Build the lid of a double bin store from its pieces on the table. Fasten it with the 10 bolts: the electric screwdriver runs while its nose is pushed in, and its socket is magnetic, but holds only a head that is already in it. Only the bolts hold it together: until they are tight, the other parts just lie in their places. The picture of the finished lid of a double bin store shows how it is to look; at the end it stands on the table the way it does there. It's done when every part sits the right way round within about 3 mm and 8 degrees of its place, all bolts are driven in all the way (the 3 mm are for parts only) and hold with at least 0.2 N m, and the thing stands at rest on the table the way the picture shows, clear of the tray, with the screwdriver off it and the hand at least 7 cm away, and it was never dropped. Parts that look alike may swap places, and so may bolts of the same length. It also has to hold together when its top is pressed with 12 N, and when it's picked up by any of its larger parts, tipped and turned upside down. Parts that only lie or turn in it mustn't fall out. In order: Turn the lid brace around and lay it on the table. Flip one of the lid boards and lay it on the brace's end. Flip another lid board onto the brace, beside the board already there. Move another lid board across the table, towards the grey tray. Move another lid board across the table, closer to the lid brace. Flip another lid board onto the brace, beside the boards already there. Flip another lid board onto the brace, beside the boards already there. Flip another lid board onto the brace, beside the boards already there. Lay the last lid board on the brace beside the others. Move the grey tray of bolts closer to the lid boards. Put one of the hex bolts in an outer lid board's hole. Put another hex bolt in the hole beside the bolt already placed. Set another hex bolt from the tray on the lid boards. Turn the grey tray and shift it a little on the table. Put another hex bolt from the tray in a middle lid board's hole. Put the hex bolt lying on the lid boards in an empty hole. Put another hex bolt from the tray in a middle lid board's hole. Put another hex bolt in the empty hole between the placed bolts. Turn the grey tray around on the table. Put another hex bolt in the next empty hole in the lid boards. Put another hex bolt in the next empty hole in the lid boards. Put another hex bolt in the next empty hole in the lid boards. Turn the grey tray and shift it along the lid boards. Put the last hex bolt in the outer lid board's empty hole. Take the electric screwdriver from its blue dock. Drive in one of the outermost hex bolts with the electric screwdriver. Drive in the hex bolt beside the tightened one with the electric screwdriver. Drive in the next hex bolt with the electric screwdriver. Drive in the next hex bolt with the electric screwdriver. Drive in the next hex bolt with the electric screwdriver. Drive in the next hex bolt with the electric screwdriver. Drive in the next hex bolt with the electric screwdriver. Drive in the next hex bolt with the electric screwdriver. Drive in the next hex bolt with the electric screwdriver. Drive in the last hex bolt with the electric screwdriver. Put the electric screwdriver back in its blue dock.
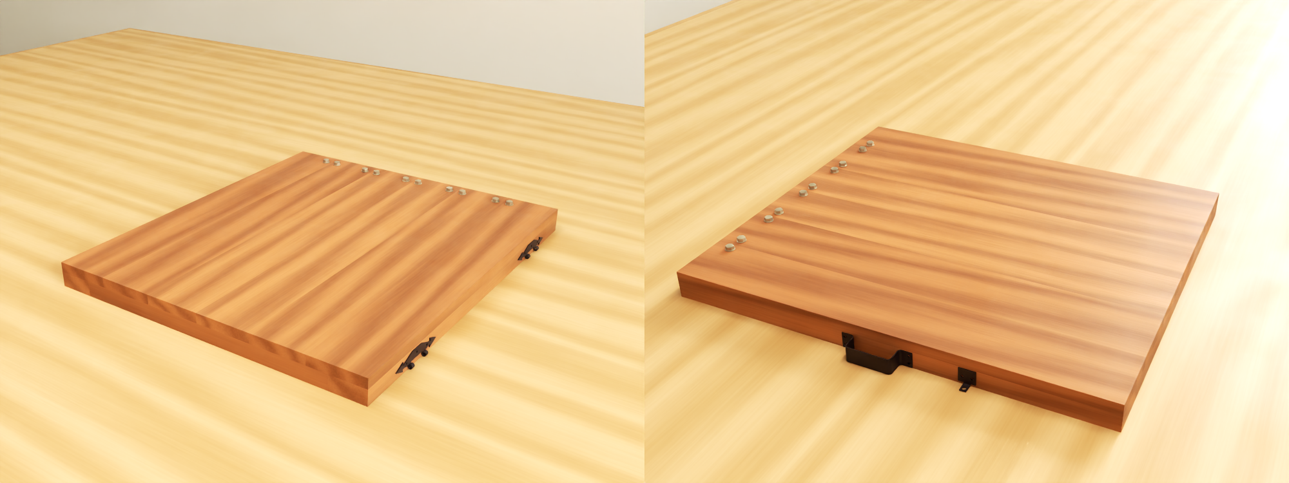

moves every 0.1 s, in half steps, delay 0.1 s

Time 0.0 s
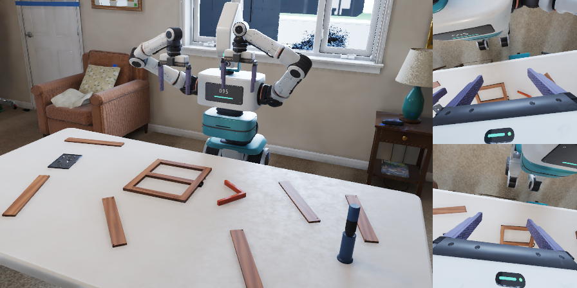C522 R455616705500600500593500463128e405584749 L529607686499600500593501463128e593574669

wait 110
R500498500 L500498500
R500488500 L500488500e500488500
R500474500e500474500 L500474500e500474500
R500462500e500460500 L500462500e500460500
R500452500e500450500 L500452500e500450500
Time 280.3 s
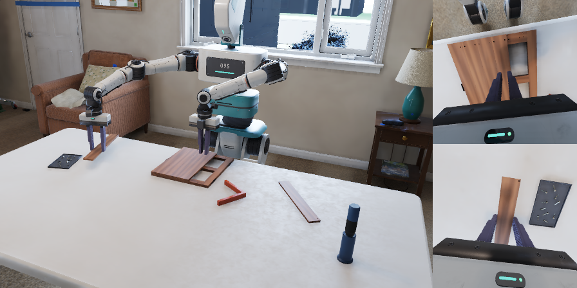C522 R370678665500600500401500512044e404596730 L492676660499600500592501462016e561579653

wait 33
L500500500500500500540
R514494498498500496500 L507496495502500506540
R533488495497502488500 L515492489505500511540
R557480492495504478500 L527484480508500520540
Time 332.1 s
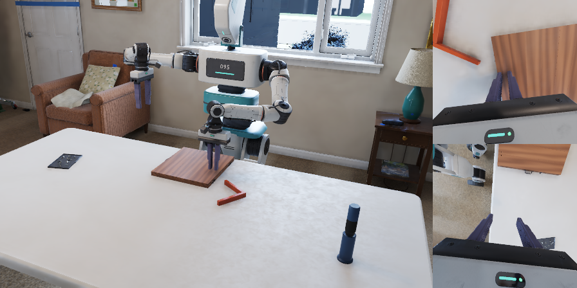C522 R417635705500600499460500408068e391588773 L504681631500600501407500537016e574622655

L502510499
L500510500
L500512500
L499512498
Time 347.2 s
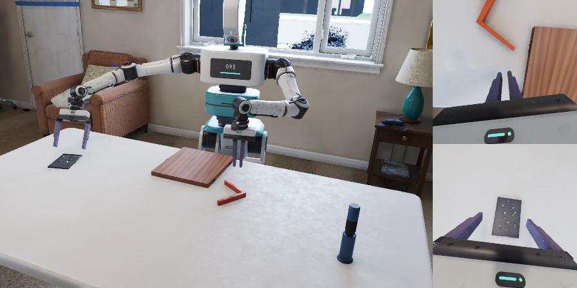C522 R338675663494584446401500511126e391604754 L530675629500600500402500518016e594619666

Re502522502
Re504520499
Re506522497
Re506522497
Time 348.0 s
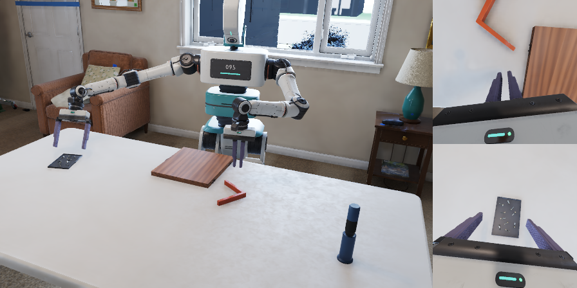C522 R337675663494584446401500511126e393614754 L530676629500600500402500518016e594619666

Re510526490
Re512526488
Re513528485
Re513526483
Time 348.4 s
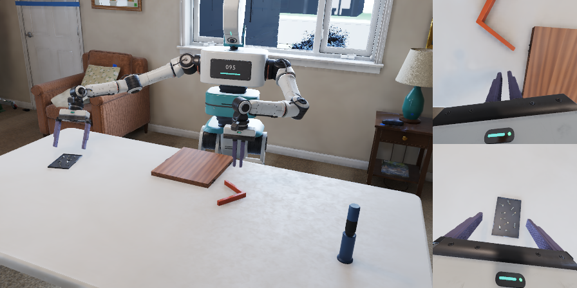C522 R337675663494584446401500511126e396622751 L530676629500600500402500518016e594620666

Re515526481
R500500500e516524479
R497506496
R491514487e506500470
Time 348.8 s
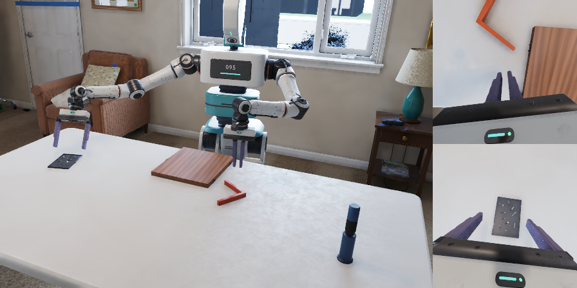C522 R337675663494584446401500511126e399626747 L530676629500600500402500518016e594619666

R486526478
R481540467
R482542469
R488532478
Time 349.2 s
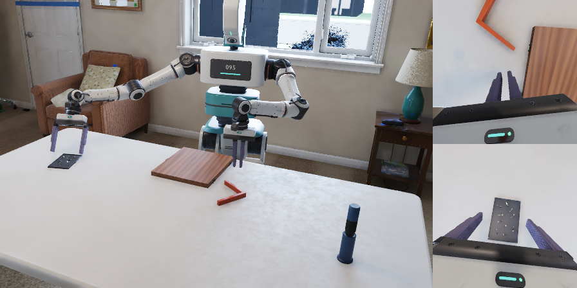C522 R334682657495584446401501511126e400620734 L530676629500600500402500518016e594620666

R493524487502500502500e505438444
R499518494e504444456
R502514498
R498508502500502502500
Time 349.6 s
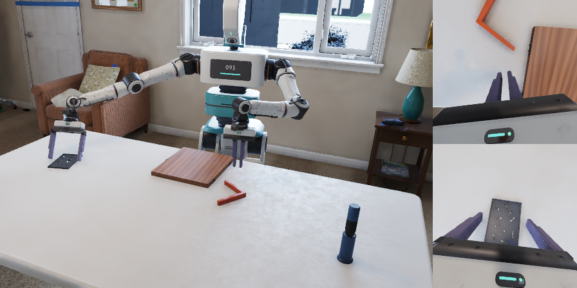C522 R334687655494584447401500511126e401611725 L530676629500600500402500518016e594620665

R498504500
hold
R500500500500500500460
R500498500500500500460
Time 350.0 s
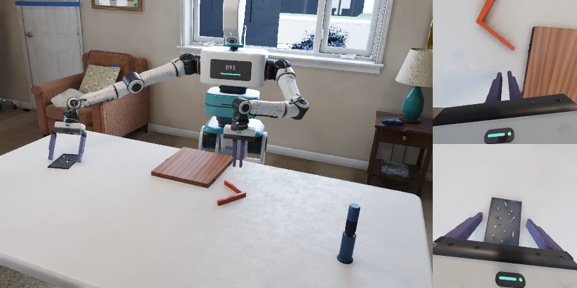C522 R333688655494584447401499511126e401611725 L530676629500600500402500518016e594620665

R500498500500500500460
R500500500500500500471
hold
hold
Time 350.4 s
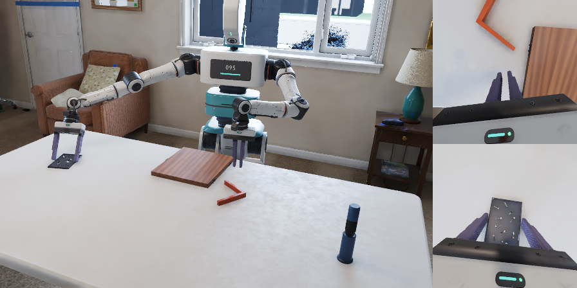C522 R334688655494584447401500511096e401610725 L530676629500600500402500518016e594620665

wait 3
R498498500
R498492500
R496478499e497518515
R496462499e496538531
R498446500
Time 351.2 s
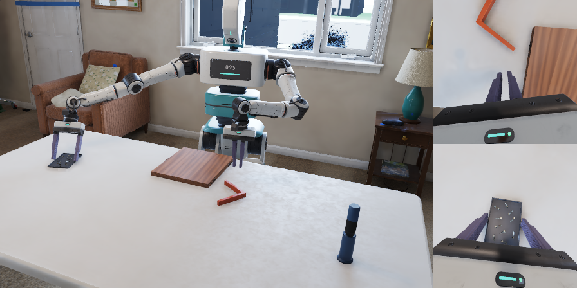C522 R333686655494585448401500511096e401612726 L530676628500600501402500518016e594620666

R500446500
R500460498
R500472498
R500482500
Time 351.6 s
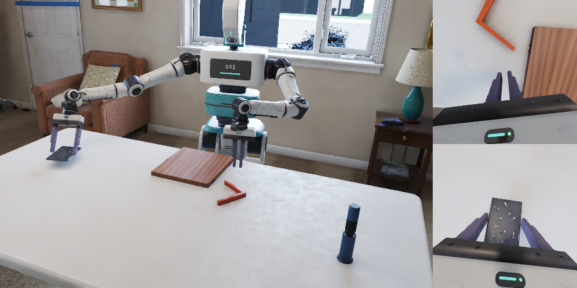C522 R333678655494585447401500511096e400617732 L530676629500600501402500518016e594619666

R500488500
hold
hold
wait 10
R502492502
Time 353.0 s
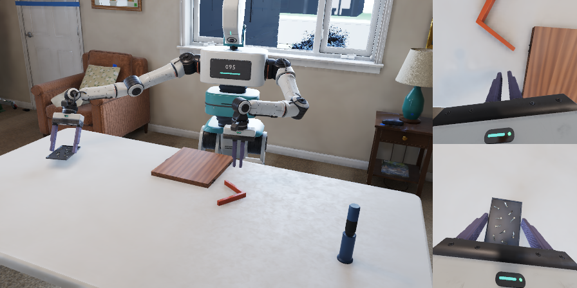C522 R333677655494585447401500511096e400617732 L530676629500600500402500518016e594619666

R513494502500496500500
R529494502500492500500
R556494503498486500500
R577496507498480500500
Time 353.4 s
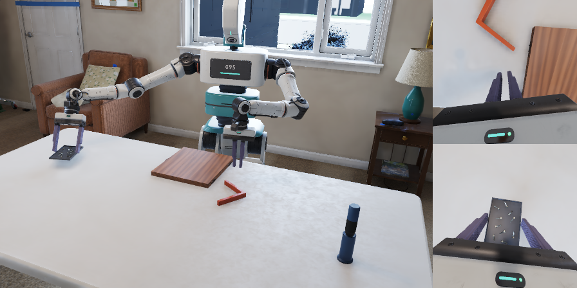C522 R338677655496585447400499507096e400620735 L530676628500600501402500518016e594619666

R585496510500478498500
R585494510500476498500
R588496511498476500500
R590496511498476500500
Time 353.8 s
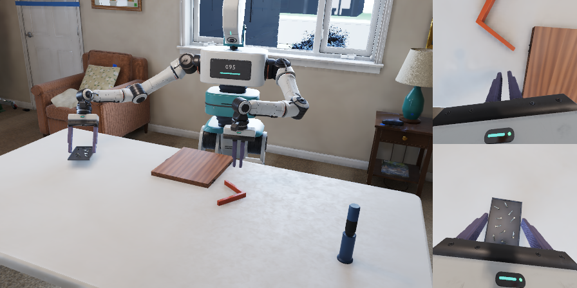C522 R356678657505585447400500490096e401630748 L530676629500600501402500518016e594619666

R587492509500476498500
R581490507500476498500
R580492505498476500500e508518519
R583492506498476500500
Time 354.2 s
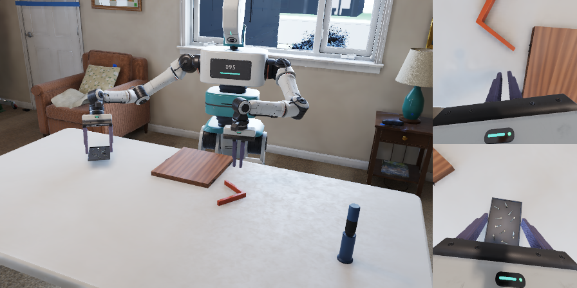C522 R375678659514585449404500473096e403635756 L530676629500600501402500518016e594619666

R587494507500476498500
R591494509500476498500
R591496509498476498500
R585498508500476500500e511516506
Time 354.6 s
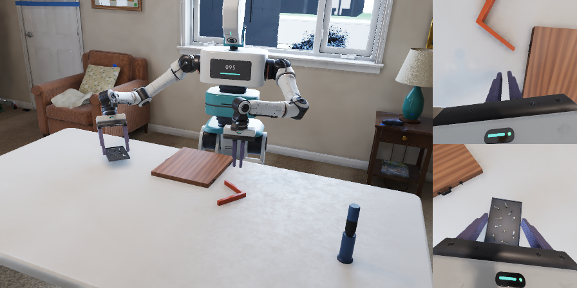C522 R397679661524585453411500454096e405639762 L530676629500600501402500518016e594619666

R583500510500476500500
R579504509500478498500
R561514509500484498500
R538522505498490498500
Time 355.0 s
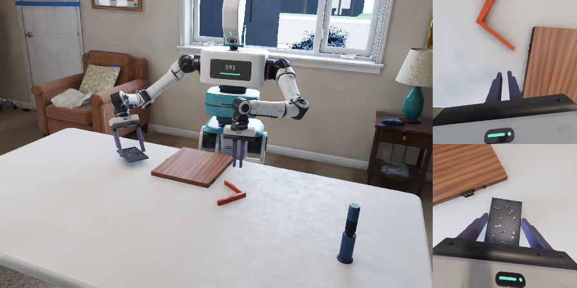C522 R413680662531585457419500441096e407642762 L530676629500600500402500518016e594620666

R519526502
R505524503500498500500
R498514502
R500508500500500500530
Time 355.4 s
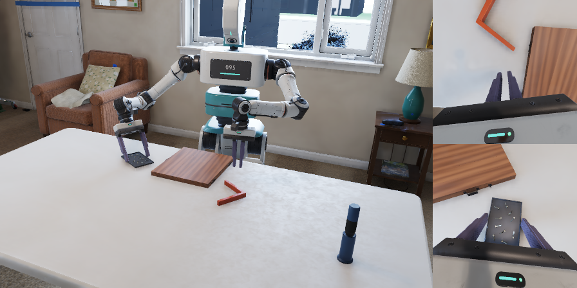C522 R416687663533585458421500438096e409644763 L530676629500600500402500518016e594620666

R500502502
hold
hold
hold
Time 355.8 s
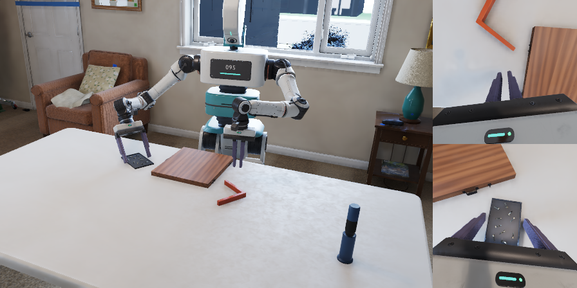C522 R416687663533584458421500438126e409644763 L530676629500600500402500518016e594620666

hold
hold
hold
hold
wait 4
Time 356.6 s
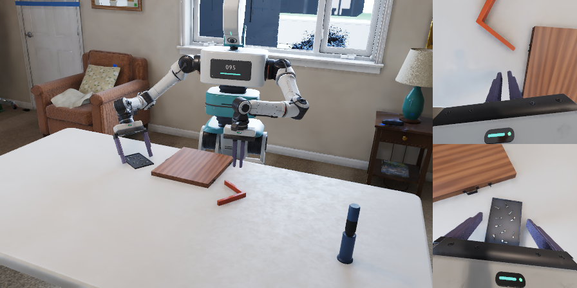C522 R416687663533585458421500438126e409644764 L530676629500600500402500518016e594620666

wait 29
R500492500
R500480498
R500462498e495494493
R498450500497496496460
R498446498492486489460
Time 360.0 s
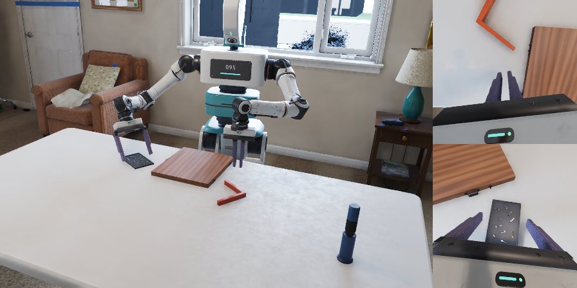C522 R416683663533585458421500438126e408643763 L530676629500600500402500518016e594620666

R497448494486476482460
R498452490481466473500
R496460491478460470460
R492482491478462470460
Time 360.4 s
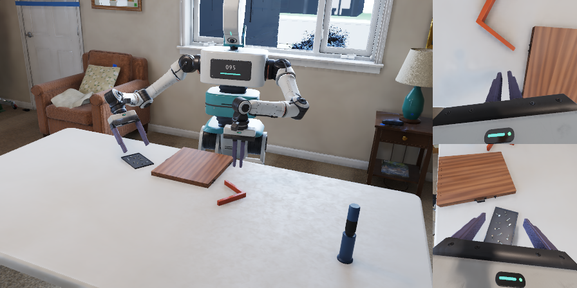C522 R415670662555572458437503423088e406640756 L530676629500600500402500518016e594620666

R488508492481468475460
R486536491484474481460
R486556492489480486461
R489552494492486491500
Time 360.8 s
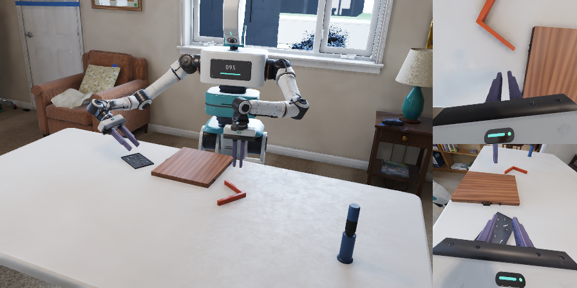C522 R413672660575556464456502410035e407638745 L530676629500600500402500518016e594620666

R491536496495492495500
R495520497
hold
hold
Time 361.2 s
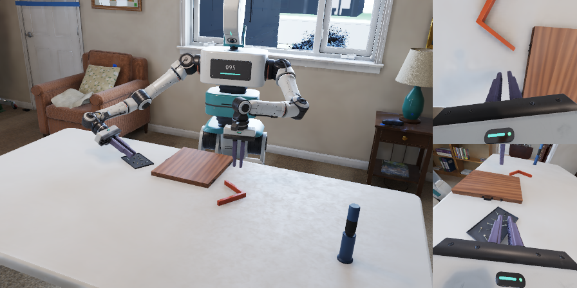C522 R412680659581549467462500407015e408635735 L530676629500600500402500518016e594620666

hold
R498500500500500500500
hold
hold
